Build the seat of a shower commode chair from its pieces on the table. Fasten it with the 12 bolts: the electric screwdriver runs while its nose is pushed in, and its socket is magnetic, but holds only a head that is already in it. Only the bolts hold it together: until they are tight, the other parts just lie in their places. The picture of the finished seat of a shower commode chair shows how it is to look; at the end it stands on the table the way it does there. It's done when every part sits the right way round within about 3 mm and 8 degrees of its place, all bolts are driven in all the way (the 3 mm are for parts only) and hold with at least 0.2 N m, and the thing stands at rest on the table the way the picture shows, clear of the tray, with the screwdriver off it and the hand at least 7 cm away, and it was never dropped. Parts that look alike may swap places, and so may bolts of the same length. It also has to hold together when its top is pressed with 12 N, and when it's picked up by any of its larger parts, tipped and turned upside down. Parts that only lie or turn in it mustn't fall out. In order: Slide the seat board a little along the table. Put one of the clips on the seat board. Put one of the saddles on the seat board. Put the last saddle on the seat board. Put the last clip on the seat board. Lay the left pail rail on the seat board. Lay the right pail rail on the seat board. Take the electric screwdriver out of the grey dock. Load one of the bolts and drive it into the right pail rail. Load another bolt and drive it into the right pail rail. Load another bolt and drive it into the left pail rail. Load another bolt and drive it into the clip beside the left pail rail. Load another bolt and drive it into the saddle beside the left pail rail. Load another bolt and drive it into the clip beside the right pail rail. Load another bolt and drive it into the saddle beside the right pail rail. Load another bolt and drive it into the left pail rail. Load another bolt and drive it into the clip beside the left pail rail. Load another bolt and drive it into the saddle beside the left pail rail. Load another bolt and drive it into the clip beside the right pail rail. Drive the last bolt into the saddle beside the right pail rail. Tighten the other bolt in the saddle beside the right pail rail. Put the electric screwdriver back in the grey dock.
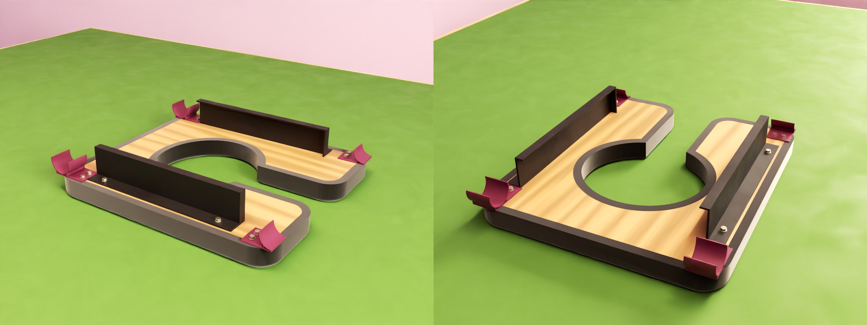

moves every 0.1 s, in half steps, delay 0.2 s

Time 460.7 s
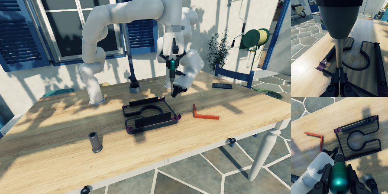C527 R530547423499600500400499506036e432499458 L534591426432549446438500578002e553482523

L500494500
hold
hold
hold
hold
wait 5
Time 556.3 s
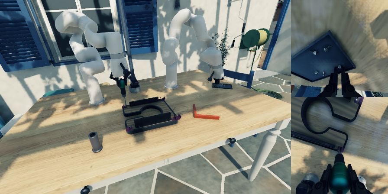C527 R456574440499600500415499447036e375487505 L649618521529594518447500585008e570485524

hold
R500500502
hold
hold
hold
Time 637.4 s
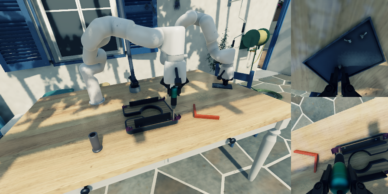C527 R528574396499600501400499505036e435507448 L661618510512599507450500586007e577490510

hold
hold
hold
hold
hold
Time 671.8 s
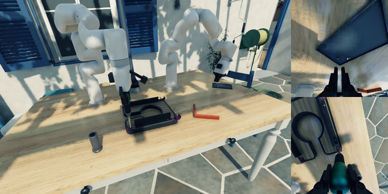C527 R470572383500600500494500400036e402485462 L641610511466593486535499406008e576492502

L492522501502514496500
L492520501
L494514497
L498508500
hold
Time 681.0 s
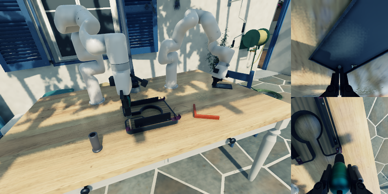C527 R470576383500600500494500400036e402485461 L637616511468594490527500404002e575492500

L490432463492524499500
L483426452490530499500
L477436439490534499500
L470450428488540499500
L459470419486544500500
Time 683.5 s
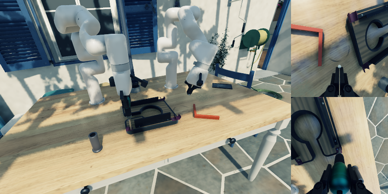C527 R470576383500600499494499400036e402485461 L555594433462593496410464526002e553482522

L411498454478554500500
L415500446480552500500
L416498436478554500500
L423502435478552502500e458516443
L419500431478552502500
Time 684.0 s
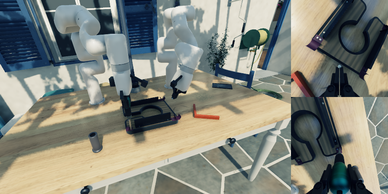C527 R470576383500600499494499400036e402485461 L528594419461592498440477577002e546483511

L419502431478552500500
L421502431478552500500
L432512444482544500500
L443520451484538502500
L462528466488526503500
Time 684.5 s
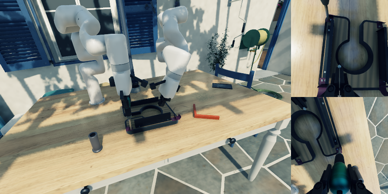C527 R470576383500600499494499400036e402485461 L508595403460592499480493598002e535490496

L476530477492516501500
L491526489
L498522496
L502514500
L500508502
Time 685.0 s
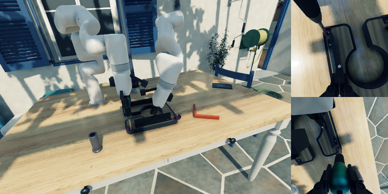C527 R470576383500600499494499400036e402485461 L501602396459591499497500600002e532495489

hold
hold
hold
hold
hold
hold
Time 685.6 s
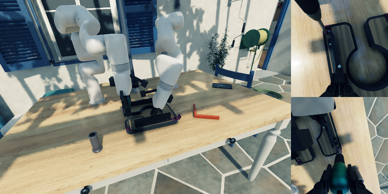C527 R470576383500600499494499400036e402485461 L501602396459591499497500600002e532495489

R498510502
R498508502502498500500
R498504502502496500500
R500500502502496500500 L500506502
R500496502502496500500
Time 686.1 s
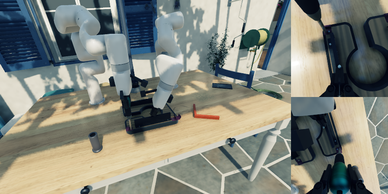C527 R470576383500600500495500400036e402485461 L501602396459591499497500600002e532495489

R500492500502494500500
R500490500
R502486500
R502484498
R502488498
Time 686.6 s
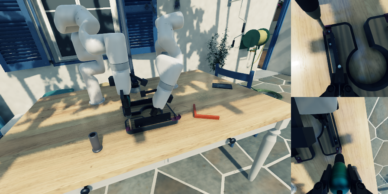C527 R469575383500600500498500400036e402485461 L500602396459591499497500600002e532495489

hold
hold
hold
hold
hold
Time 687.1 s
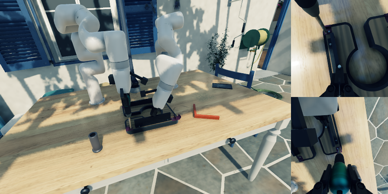C527 R470573383500600501498501400036e402485461 L500602396459591499497500600002e532495489

hold
hold
hold
hold
hold
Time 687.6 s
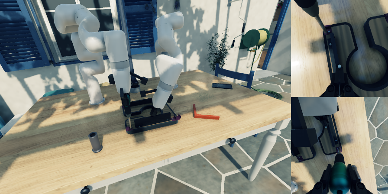C527 R470573383500600501498501400036e402485461 L500602396459591499497500600002e532495489

hold
hold
hold
hold
hold
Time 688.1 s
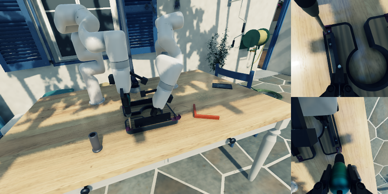C527 R470573383500600500498500400036e402485461 L500602396459591499497500600002e532495489

hold
R500498502
R497496506
R497496510
R497498512498500500500
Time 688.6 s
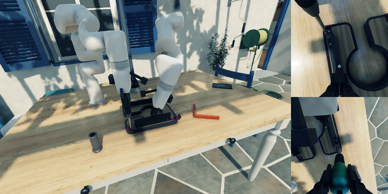C527 R469573383500600501498501400036e402485462 L500602396459591499497500600002e532495489

R497500512
R499496510
hold
hold
hold
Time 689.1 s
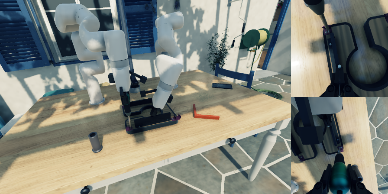C527 R469573386500600500498500400036e401484464 L500602396459591499497500600002e532495489

hold
hold
hold
hold
hold
hold
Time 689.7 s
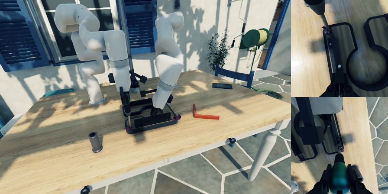C527 R469573386500600500498500400036e401484464 L500602396459591499497500600002e532495489

hold
hold
hold
R498500500
R498504500
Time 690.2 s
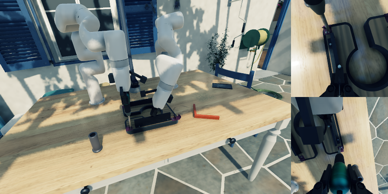C527 R469573386500600500498500400036e401484464 L500602396459591499497500600002e532495489

R500504500
R500504500
hold
hold
R500500500
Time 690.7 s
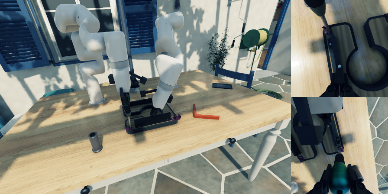C527 R469574386500600500498500400036e401484464 L500602396459591499497500600002e532495489

hold
hold
hold
hold
hold
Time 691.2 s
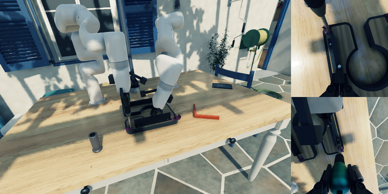C527 R469574386500600500498500400036e401484464 L500602396459591499497500600002e532495489

hold
hold
hold
R500502500
hold
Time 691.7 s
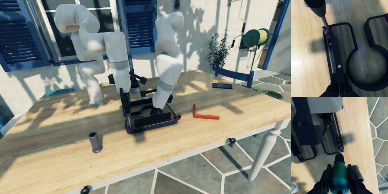C527 R469574386500600500498500400036e401484464 L500602396459591499497500600002e532495489

R500506502
R500508502
R498510502
R498512502
R498512502
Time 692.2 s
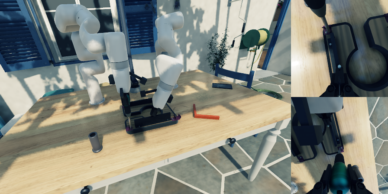C527 R469575386500600499498499400036e401484464 L500602396459591499497500600002e532495489

R498512502
hold
hold
hold
R498510504
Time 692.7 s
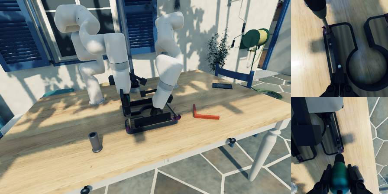C527 R469575386500600499498499400036e401484464 L500602396459591499497500600002e532495489

hold
R498512502
hold
hold
hold
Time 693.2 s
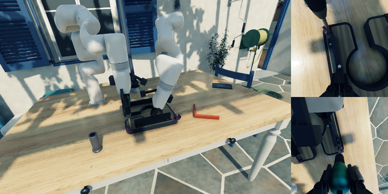C527 R469576386500600499498499400036e401485464 L500602396459591499497500600002e532495489

hold
R498512502
hold
hold
hold
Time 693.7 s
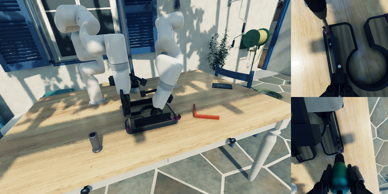C527 R469576386500600499499499400036e401485464 L500602396459591499497500600002e532495489

hold
hold
hold
hold
hold
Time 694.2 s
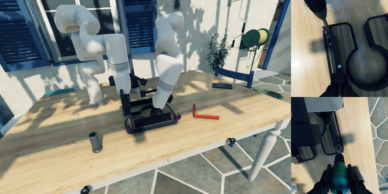C527 R469576386500600499498499400036e401485464 L500602396459591499497500600002e532495489

hold
hold
hold
hold
hold
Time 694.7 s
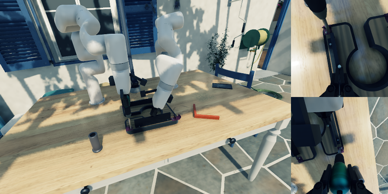C527 R469576386500600499498499400036e401485464 L500602396459591499497500600002e532495489

hold
hold
hold
hold
hold
hold
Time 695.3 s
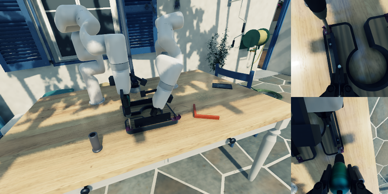C527 R469576386500600499498499400036e401485464 L500602396459591499497500600002e532495489

R500506502502498500500
R500500502502494500500
R500498502500494500500
R500494502500496500500
R500492500502496500500
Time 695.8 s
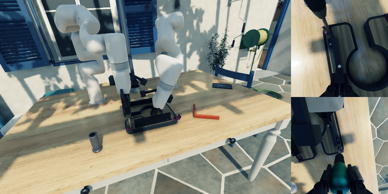C527 R469575386500600499501499400036e401484464 L500602396459591499497500600002e532495489

R500488500
R502484500
R502486500
hold
hold
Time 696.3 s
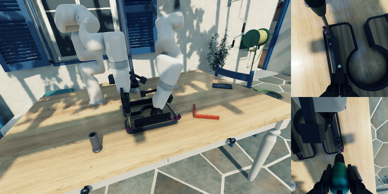C527 R469573386500600500503500400036e401484464 L500602396459591499497500600002e532495489

hold
hold
hold
hold
hold
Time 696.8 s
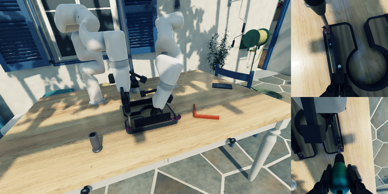C527 R469573386500600500503500400036e401484464 L500602396459591499497500600002e532495489

hold
hold
hold
hold
hold
hold
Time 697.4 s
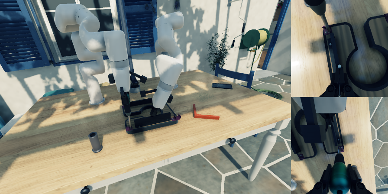C527 R469573386500600500503500400036e401484464 L500602396459591499497500600002e532495489

hold
hold
hold
hold
hold
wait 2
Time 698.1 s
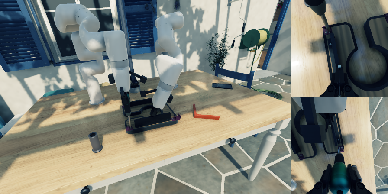C527 R469573386500600500503500400036e401484464 L500602396459591499497500600002e532495489

hold
hold
hold
hold
hold
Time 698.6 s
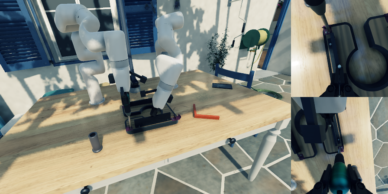C527 R469573386500600500503500400036e401484464 L500602396459591499497500600002e532495489

hold
hold
hold
hold
hold
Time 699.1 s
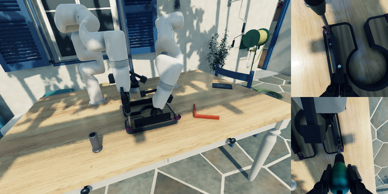C527 R469573386500600500503500400036e401484464 L500602396459591499497500600002e532495489

hold
hold
hold
hold
hold
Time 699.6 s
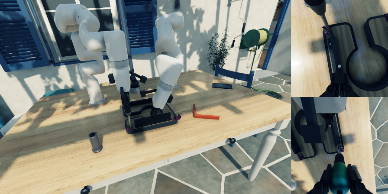C527 R469573386500600500503500400036e401484464 L500602396459591499497500600002e532495489

hold
hold
hold
R500494500 L502504502
R500484498 L502498502
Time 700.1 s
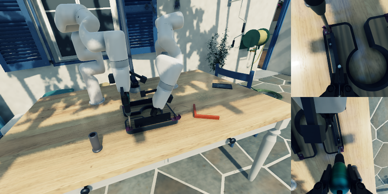C527 R469573386500600500503500400036e401484464 L500602396459591499497500600002e532495489

R500470496 L505490507500500502500
R503452494 L515482512497496506500
R507442495 L528476519497492512500
R520434502500504500500 L544478535496490522500
R537438514500508500500 L557482547495486530500
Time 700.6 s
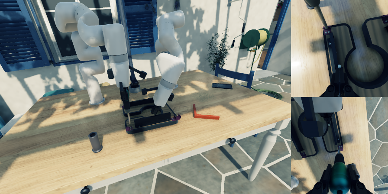C527 R469564385500600500503500400036e401484465 L503599399455589496495501600002e535492492

R559450531500510500500 L568490556494484534500
R572464542500514500500 L572494562494484538500
R583476553500516500500 L577496565494484540500
R585480554500518500500 L574494560494486538500
R586480556500518500500 L563494551496490534500
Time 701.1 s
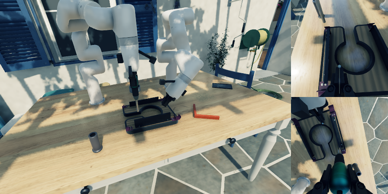C527 R487552395500600500490500401036e404485464 L524596415430568482478503597002e547486504

R588478558500518500500 L554494542499492530500
R588476558498516500500 L537496530500494520500
R588480558500518500500 L526500521501496512500
R586484558500518498500 L511500509
R579486551500516498500 L506502503500500502500
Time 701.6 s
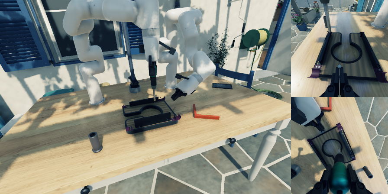C527 R509547409500600500475500403036e414489459 L534595424419553476471501596002e552485505

R570492544500514500500
R562500537500512500500
R553504532500510500500
R538506522498508500500
R527504513
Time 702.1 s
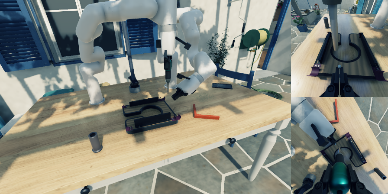C527 R528546421500600500462500408036e427497456 L534595424419553476471500596002e552485505

R515502510500502498500
hold
hold
R500498500
hold
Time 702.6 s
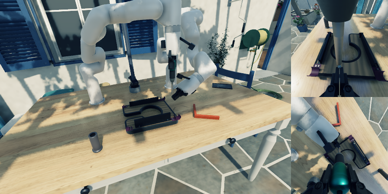C527 R531547423501600499460500408036e430498456 L534595424419553476471500596002e552485505

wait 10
L502494500
L502488500
L504484498
L502486500
L502486500
L500490500
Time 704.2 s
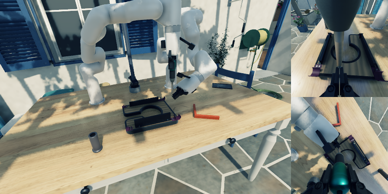C527 R531547423501600499460500408036e430498456 L535592424419553475471500596002e552485507

L500494500
L498494500
L500494500
hold
L500498500
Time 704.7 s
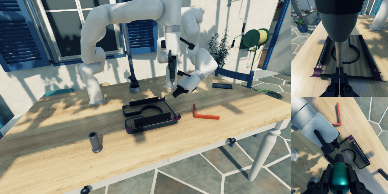C527 R531547423501600499460500408036e430498456 L535591424419553475471500596002e553484509

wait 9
L500498500500500502500
hold
R500502500500504500500
R500500500500524500500
R502500500500544500500
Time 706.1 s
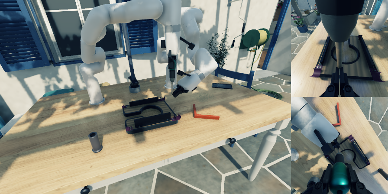C527 R531547423501600500457500410036e430499456 L535591424419553476471500596002e553484509

R502500502500552500500
R502498502500554500500 L500502500
R500496502500556498500
R500496500500552500500
R502496500498532500500
